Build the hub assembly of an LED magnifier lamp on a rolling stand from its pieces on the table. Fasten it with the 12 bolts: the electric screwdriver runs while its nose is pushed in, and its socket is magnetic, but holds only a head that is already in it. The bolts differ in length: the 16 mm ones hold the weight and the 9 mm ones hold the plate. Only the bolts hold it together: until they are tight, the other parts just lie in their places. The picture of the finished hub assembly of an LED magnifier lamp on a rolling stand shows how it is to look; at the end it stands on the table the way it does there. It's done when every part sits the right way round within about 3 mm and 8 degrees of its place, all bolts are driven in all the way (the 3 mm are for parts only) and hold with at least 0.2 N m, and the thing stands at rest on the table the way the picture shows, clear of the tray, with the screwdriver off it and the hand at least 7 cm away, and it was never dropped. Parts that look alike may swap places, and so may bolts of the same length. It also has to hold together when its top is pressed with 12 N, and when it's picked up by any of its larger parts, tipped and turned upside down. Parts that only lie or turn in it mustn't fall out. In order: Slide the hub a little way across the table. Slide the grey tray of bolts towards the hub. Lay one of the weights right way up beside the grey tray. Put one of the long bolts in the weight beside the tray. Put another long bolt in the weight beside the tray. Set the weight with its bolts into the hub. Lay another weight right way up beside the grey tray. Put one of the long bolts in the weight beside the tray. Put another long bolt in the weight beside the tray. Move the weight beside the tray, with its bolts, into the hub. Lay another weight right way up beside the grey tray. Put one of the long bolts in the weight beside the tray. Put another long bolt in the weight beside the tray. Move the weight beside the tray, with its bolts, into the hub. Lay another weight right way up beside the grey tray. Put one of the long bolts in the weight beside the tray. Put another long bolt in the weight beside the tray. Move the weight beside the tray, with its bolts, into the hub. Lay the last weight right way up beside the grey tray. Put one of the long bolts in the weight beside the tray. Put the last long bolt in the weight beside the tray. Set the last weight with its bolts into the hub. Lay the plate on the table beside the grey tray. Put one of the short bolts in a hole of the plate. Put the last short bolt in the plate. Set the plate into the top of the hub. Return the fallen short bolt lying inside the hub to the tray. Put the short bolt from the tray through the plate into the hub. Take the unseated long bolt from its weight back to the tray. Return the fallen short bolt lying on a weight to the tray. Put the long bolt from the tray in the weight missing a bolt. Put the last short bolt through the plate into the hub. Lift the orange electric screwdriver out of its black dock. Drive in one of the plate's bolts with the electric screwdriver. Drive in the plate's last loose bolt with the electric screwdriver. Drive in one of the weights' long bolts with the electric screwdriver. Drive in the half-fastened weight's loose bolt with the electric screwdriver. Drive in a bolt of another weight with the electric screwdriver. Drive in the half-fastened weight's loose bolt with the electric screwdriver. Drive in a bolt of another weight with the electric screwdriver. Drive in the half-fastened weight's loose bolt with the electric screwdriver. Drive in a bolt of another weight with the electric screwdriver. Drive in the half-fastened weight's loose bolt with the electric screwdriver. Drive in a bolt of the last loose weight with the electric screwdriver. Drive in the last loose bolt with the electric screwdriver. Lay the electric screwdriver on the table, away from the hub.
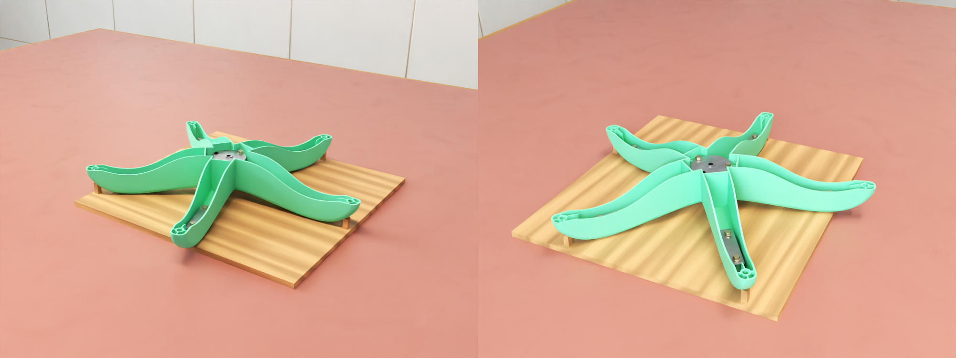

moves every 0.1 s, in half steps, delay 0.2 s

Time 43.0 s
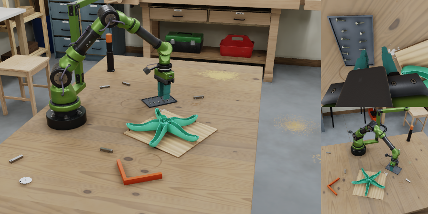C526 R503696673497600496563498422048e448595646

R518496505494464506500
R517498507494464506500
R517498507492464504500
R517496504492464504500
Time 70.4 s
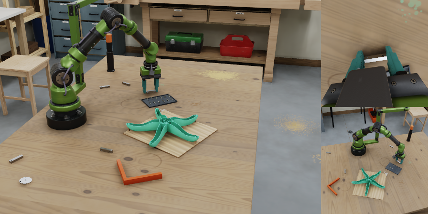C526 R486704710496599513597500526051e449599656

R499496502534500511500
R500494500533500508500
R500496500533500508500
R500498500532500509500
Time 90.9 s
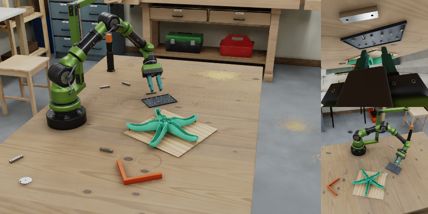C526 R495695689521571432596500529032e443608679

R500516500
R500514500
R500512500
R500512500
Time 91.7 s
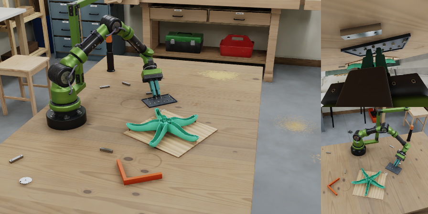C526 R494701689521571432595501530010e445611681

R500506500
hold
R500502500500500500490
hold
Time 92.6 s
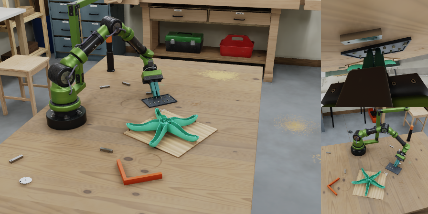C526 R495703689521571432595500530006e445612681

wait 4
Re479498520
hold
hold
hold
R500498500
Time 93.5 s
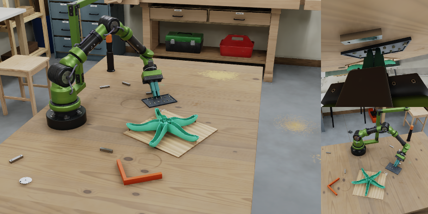C526 R495703689521571432595500530006e443612683

R500478500
R499458502503500502500
R498462506514500504500
R499478509526500508500
R501492510532502509500
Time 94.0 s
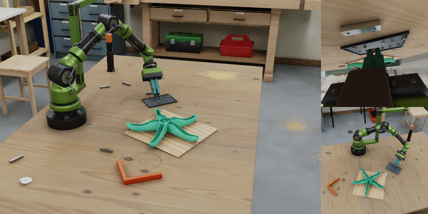C526 R494697690520573434595501530006e441607680

R498502513534502511500
R497504515534502511500
R498506513534500511500
R498506513535500509500
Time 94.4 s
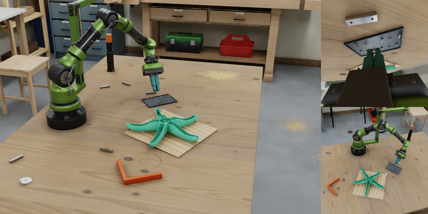C526 R494696692514587453596501529006e443601671

R497504515537502510500
R497504515535502512500
R497502515534502511500
R497502515535502509500
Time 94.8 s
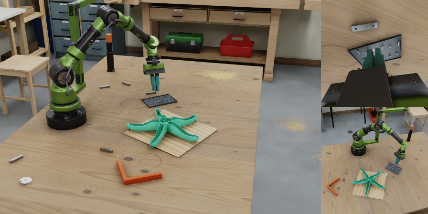C526 R493697695507596475596500529006e445598663

R499502516535500509500
R500502514535500509500
R498502513535500509500
R497500515534502511500
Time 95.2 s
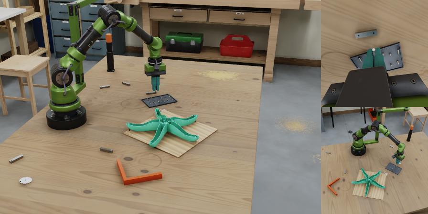C526 R493697699500600501596500528006e447596653

R497500515534502511500
R498498513537500510500
R498498513537500510500
R498498513535502509500
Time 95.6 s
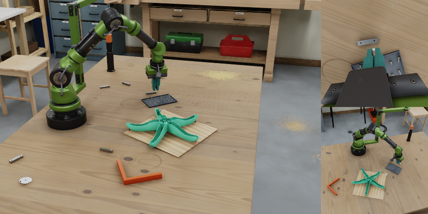C526 R493698702492595530596500527006e453598638

R498498513533502508500
R499498512527500506500
R499498509520500506500
R499498504
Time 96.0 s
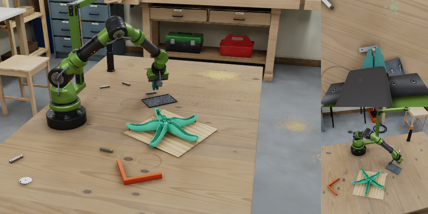C526 R492697705487585551597499526006e457603628

hold
R500500500500500500500
hold
hold
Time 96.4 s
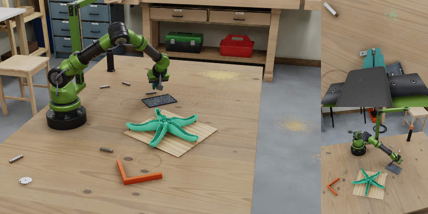C526 R492697706485580558597500526006e458607624

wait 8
R500504500
R500518500
R500526500
R500522500
R500514500
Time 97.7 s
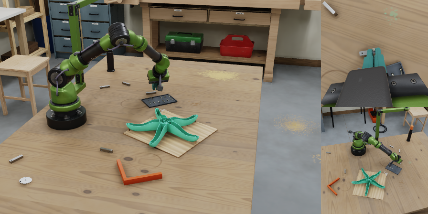C526 R492699706484580558597500526006e460609624

R500510500
R500506500
R500504500
hold
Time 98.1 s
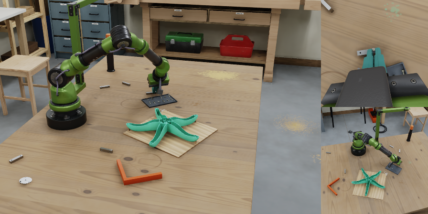C526 R492702706485580558597500526006e461610624

hold
hold
Re502506489
hold
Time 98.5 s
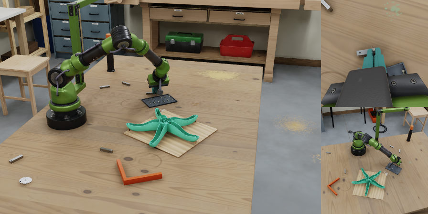C526 R492703706485580558597500526006e461610624

R500502500
R500506500
hold
R500500500500500500514
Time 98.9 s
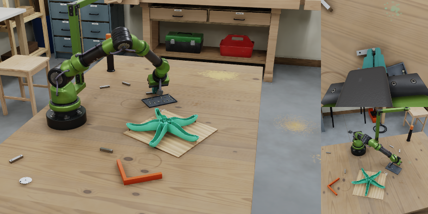C526 R492703706485580558597500526006e462611623

R500500500500500500507
hold
R500500500
hold
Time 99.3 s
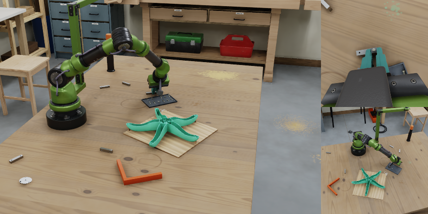C526 R492703706485580558597500526018e462612623

hold
hold
hold
hold
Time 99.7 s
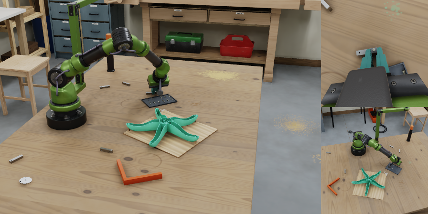C526 R492703706485580558597500526013e462612623

hold
hold
Re503506492
hold
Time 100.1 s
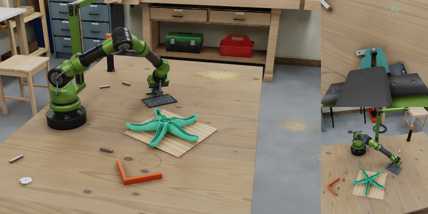C526 R492703706485580558597500526013e462612623

hold
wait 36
R500490500
R500468500
R498456496494500498519
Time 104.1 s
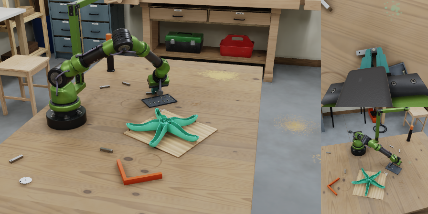C526 R492703706485580558597500526013e462612622

R495466489482500495500
R493482486471500493500
R493496486467500492500
R493502486465500491500
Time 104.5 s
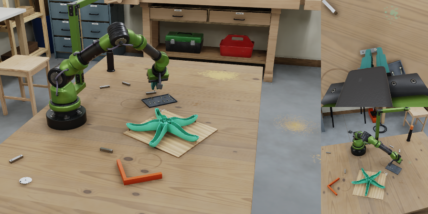C526 R492696705486583553597499526013e457605625

R492502483463500490500
R493502481465500491500
R493502481465500491500
R492500483465500491500
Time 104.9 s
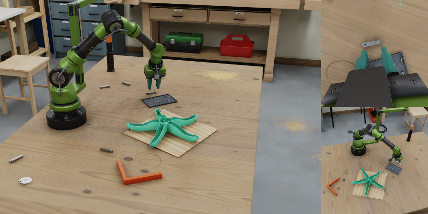C526 R490696701493596527597500526032e449595640

R492500483465500491500
R492500483465500491500
R492500483465500491500
R492498483465498491500
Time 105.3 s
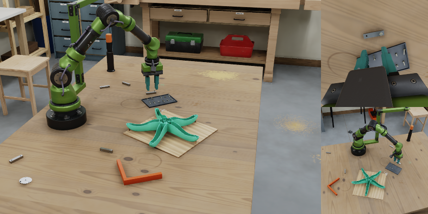C526 R488696697499600504597500526032e446593648

R494498484465498491500
R492498483465500491500
R492498483463500490500
R492496483463500490500
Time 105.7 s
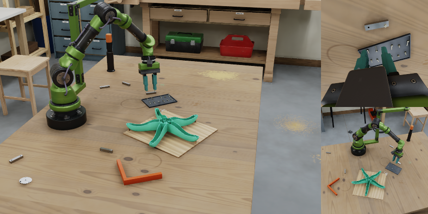C526 R487695693507596474596500527032e442594660

R492494483465500491500
R492496483467500492500
R493494486467500492500
R493494486468500493500
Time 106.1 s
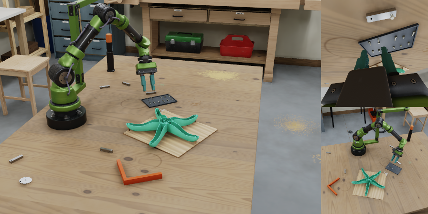C526 R485695690513587452596500527032e440597668

R495496489476500493500
R497498493483500493500
hold
hold
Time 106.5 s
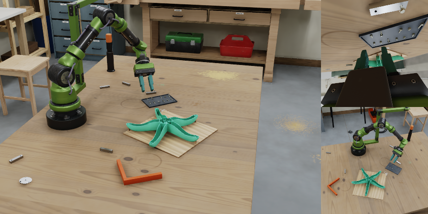C526 R484693686518572433596500526032e438602677

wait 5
R498500499
hold
R500500500
R500500500499500502500
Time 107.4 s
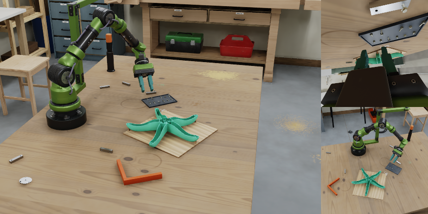C526 R484693686519571432596500526032e438602677

hold
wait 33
R500500500500500500478
R500504500
R500510500500498500500
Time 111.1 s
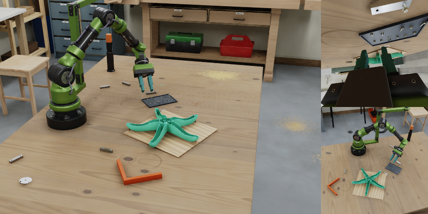C526 R484693686518571432596501526032e438602677

R500516500
R500518500
R500518500
R500516500
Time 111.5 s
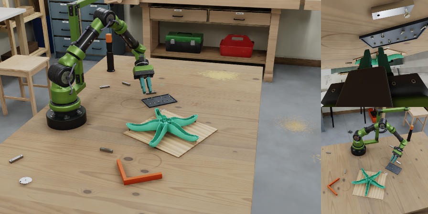C526 R484696686519571432596501527012e439603678

R500514500
R500514500
R500512500
R500510500
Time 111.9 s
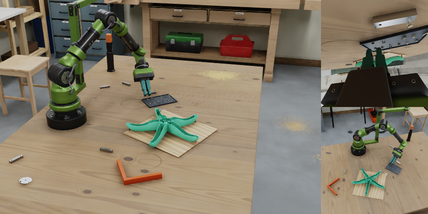C526 R484699686519571432596501527010e440605679

R500510500
R500508500
R500508500
R500508500
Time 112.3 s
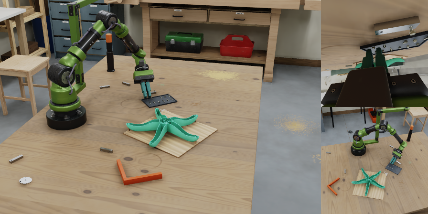C526 R484702686519571432596501527010e441606680

R500506500
R500504500500500500490
hold
hold
hold
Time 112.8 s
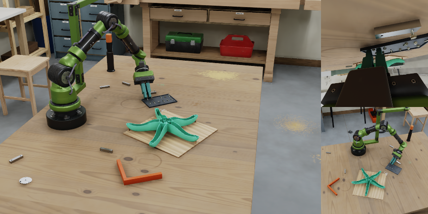C526 R484703686519570431596501527010e441607680

hold
hold
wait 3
Re485498512
hold
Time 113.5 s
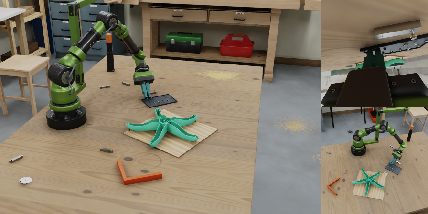C526 R484703686519570431596501527006e441607680

hold
hold
R499500502
R499484502
R499462502503500499500
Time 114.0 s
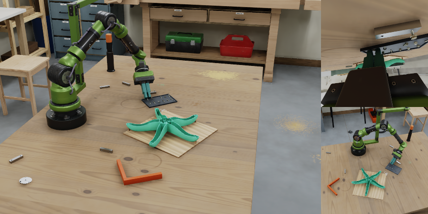C526 R484703686519570431596501527006e440607682

R501460503511500502500
R502474508522500507500
R501488513530502508500
R500500514535500509500
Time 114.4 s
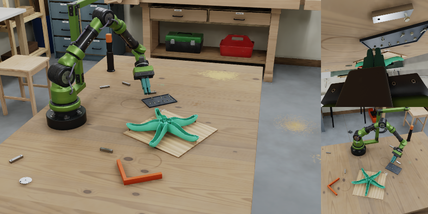C526 R484696687517577438596500527006e438600676

R500506514535500509500
R500506514534500511500
R500504514534500511500
R500504514535500509500
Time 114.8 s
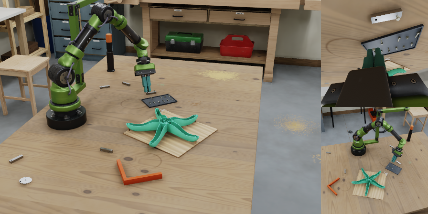C526 R484696690512589457596500527006e438596669

R500504514535500509500
R500504514535500509500
R499504516537502510500
R499502516537502510500
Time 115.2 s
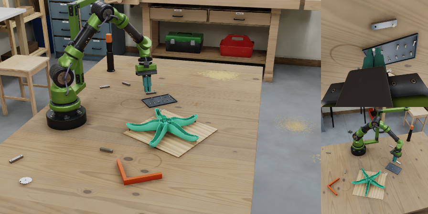C526 R484697693505598482596500527006e440592659

R501502517535500509500
R501502517535500509500
R500500514534500511500
R500500514534500511500
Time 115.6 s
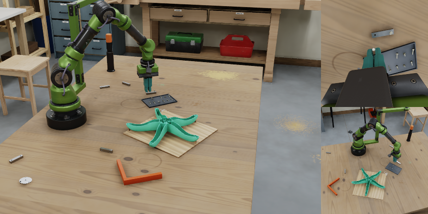C526 R483698698497599512596500526006e444591646

R500500514535500509500
R499498516535500509500
R499498516535500509500
R500498514535500509500
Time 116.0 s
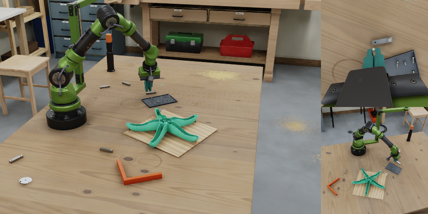C526 R483698700491593534596500526006e448593638

R501498513529500507500
R502498508523502506500
R499498504514500504500
hold
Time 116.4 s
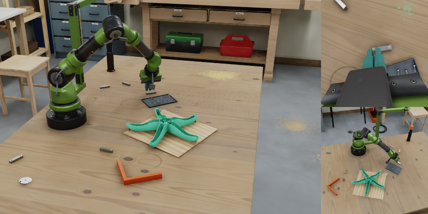C526 R484697704486582555596499526006e454600625

R500500500500500500500
hold
Re503506492
hold
hold
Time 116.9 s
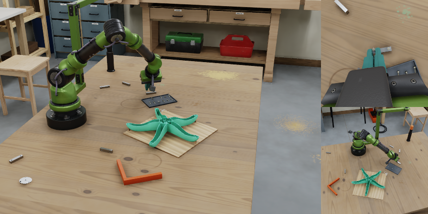C526 R484697704485580558597499526006e455603620

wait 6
R500502500
R500514500
R500526500
R500524500
